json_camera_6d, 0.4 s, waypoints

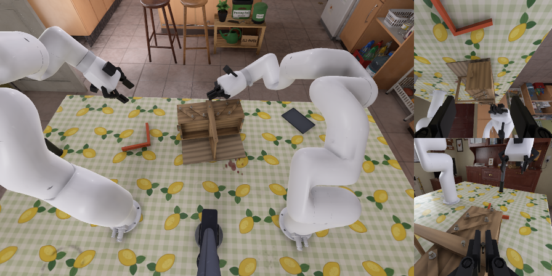R 26 -192 843, -87 48 -11, -47 -74 49, 6. L -326 -186 772, 57 47 67, 4 -83 55, 75. Camera 796, 0 -55 -83
{"right": {"position": [0.026, -0.192, 0.843], "rotation": [-0.153, -0.475, -0.867, -0.470, -0.736, 0.487], "gripper": 0.006}, "left": {"position": [-0.326, -0.186, 0.772], "rotation": [-0.820, 0.287, 0.496, 0.042, -0.833, 0.552], "gripper": 0.075}}

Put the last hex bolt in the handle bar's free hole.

{"right": {"position": [0.025, -0.187, 0.848], "rotation": [-0.153, -0.475, -0.867, -0.470, -0.736, 0.487], "gripper": 0.000}, "left": {"position": [-0.326, -0.186, 0.772], "rotation": [-0.820, 0.287, 0.496, 0.042, -0.833, 0.552], "gripper": 0.075}}
